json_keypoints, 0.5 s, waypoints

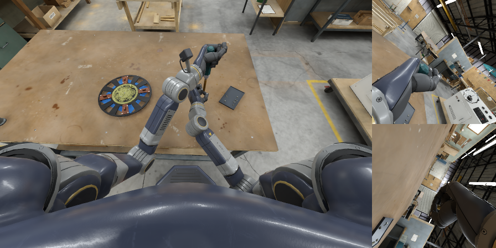R 517 -93 870, 71 -67 -21, 68 73 0, 0, tips 18 41 106, 19 53 107, 6 45 63, -10 43 56, -22 42 51. L 517 -151 1067, 17 -98 1, -98 -17 -9, 0, tips 34 -65 101, 20 -40 66, 5 -39 66, -9 -34 62, -22 -32 59. Base. Head 0 64. Camera 95 0 1350, 44 0 -90, 0 -100 0
{"right": {"points": [431.2, -12.6, 895.7, 510.1, -100.0, 870.2, 523.7, -85.3, 870.2], "thumb": [18.1, 41.1, 105.7], "index": [19.2, 53.2, 107.1], "middle": [6.3, 44.6, 62.6], "ring": [-10.3, 42.9, 55.9], "little": [-21.9, 41.5, 50.7]}, "left": {"points": [495.8, -32.4, 1065.7, 506.8, -152.3, 1066.1, 526.4, -148.9, 1068.0], "thumb": [34.2, -65.3, 101.0], "index": [20.3, -40.2, 65.9], "middle": [5.4, -38.9, 66.3], "ring": [-9.4, -33.6, 61.9], "little": [-22.1, -32.1, 59.3]}, "base": [0.0, 0.0, 0.000], "head": [0.001, 1.111]}

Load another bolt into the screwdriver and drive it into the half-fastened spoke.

{"right": {"points": [428.7, -14.6, 896.2, 509.9, -100.0, 871.2, 523.2, -85.0, 871.3], "thumb": [19.1, 53.9, 98.4], "index": [22.2, 39.2, 96.1], "middle": [6.3, 44.4, 63.0], "ring": [-10.5, 43.1, 55.7], "little": [-21.4, 40.9, 51.3]}, "left": {"points": [495.4, -32.4, 1066.6, 506.3, -152.4, 1066.6, 525.9, -148.9, 1068.5], "thumb": [33.6, -66.4, 100.7], "index": [21.0, -47.0, 55.8], "middle": [5.1, -44.9, 55.3], "ring": [-10.7, -44.5, 53.9], "little": [-21.9, -40.1, 50.1]}, "base": [0.0, 0.1, 0.000], "head": [-0.001, 1.110]}
